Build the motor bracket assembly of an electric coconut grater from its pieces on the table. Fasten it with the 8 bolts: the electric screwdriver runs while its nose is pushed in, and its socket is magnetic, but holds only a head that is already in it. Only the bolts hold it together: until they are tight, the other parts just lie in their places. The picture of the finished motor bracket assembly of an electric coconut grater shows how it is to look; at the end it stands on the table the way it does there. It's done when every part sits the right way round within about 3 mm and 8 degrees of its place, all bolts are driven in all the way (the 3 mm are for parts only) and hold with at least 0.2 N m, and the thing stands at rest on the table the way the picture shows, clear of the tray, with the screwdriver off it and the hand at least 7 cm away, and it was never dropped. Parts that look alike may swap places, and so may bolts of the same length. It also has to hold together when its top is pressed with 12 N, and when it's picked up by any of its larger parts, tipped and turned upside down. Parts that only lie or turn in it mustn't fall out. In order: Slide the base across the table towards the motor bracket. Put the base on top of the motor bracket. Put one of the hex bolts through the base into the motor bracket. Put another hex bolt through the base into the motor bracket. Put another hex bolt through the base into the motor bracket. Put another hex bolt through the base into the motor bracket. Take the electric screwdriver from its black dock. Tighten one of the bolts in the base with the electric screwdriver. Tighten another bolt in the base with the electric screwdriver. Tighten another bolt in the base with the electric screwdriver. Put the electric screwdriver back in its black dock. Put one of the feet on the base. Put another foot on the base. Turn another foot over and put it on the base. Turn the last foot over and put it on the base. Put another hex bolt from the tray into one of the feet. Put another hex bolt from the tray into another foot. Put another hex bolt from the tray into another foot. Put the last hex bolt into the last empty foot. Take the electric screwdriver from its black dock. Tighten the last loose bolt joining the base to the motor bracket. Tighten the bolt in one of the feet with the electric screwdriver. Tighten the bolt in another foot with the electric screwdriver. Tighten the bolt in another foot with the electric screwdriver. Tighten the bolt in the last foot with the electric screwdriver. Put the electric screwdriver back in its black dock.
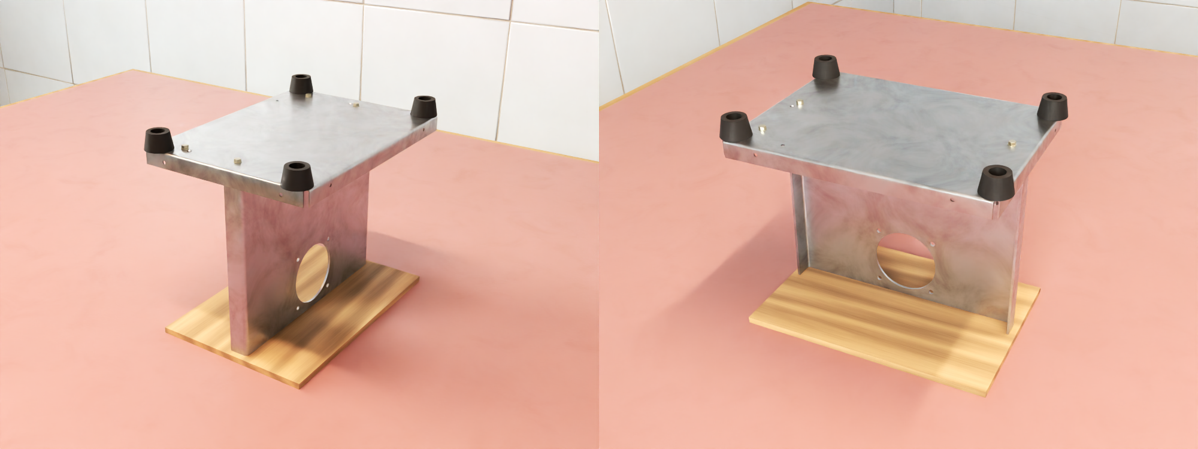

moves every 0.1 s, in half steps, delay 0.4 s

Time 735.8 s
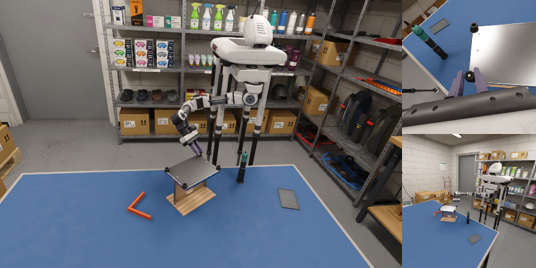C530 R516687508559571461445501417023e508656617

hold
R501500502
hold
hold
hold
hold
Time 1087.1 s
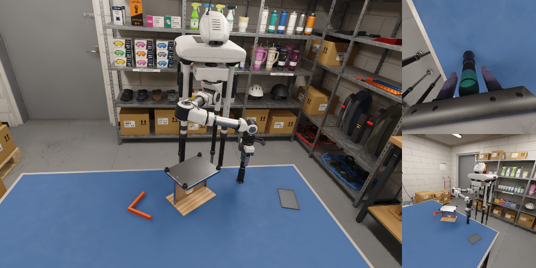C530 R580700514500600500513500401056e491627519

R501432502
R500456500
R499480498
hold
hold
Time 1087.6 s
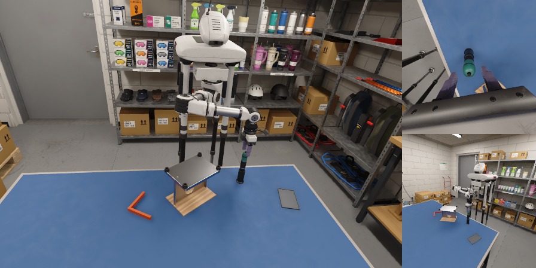C530 R580681515500600500513500401056e490618521

hold
hold
hold
hold
hold
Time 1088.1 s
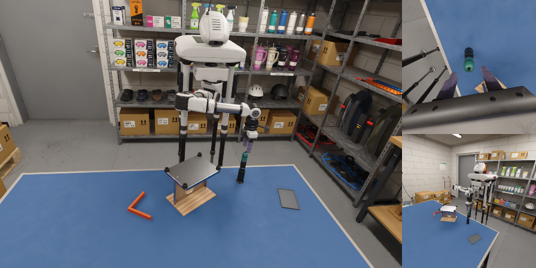C530 R580679514500600500513500401056e490616521

hold
hold
hold
hold
hold
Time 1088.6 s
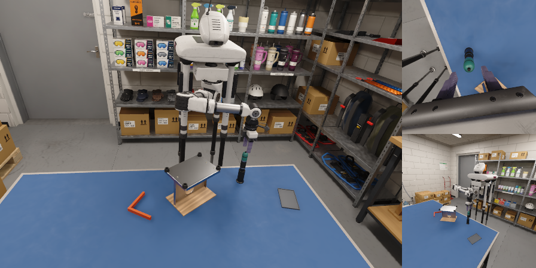C530 R580679514500600500513500401056e490616521

done
